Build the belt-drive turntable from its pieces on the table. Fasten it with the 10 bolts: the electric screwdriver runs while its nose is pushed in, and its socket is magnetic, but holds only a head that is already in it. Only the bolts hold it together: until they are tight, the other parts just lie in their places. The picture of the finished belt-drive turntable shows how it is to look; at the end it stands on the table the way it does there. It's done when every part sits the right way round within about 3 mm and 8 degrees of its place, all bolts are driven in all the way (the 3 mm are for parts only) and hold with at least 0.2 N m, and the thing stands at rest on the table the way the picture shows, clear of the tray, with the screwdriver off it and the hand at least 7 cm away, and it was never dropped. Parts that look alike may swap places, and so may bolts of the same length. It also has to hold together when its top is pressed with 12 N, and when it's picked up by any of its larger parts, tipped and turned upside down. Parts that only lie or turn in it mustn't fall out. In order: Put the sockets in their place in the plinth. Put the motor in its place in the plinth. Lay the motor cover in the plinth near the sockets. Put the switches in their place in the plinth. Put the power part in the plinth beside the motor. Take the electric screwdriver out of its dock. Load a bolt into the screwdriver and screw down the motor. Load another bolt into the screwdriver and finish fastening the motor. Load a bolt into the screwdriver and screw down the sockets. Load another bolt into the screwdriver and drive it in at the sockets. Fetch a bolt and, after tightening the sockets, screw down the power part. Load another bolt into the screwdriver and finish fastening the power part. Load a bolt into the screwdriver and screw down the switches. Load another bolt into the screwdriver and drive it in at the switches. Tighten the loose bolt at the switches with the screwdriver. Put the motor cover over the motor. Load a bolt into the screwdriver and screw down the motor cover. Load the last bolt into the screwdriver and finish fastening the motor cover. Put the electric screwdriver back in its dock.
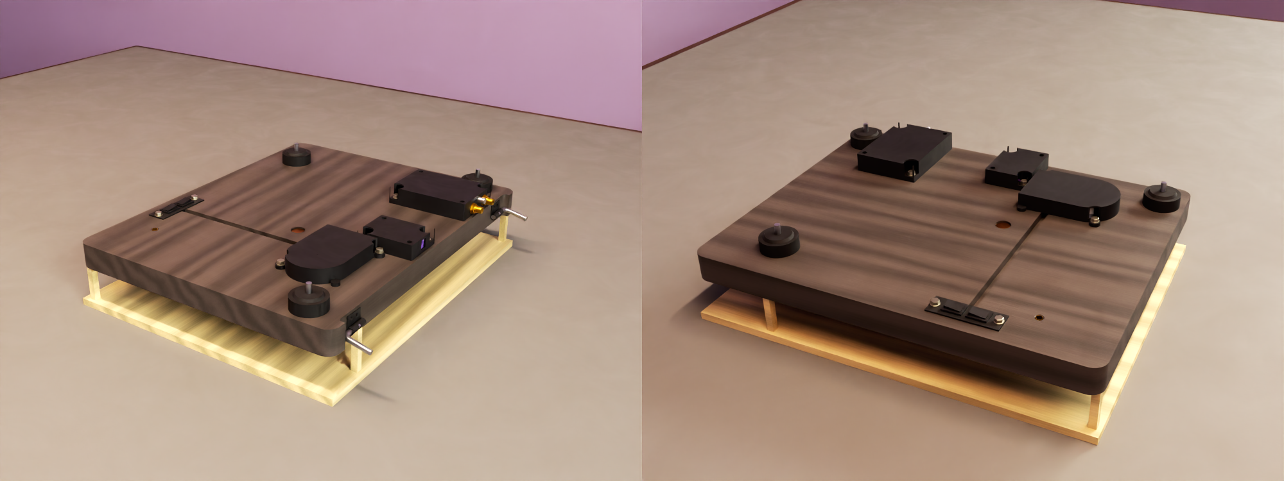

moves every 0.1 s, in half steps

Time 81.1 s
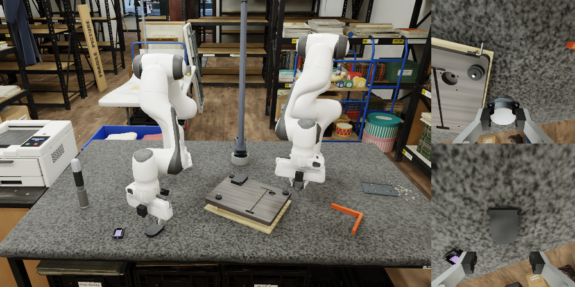C526 R438704500501600500586500448068e443572583 L586688537500600500594500466029e617556613

R502500500 L406508540500528500500
L410512542500528500500
L426524536500520502500
L445536527500512502500
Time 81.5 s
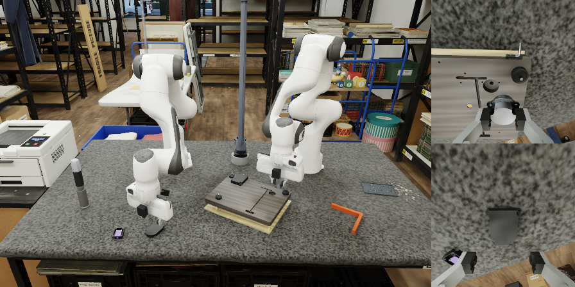C526 R438704500500600500586500448068e443572583 L567691545500600499586500449029e613557610

L471540515
L488534507
L500520500
L502508500
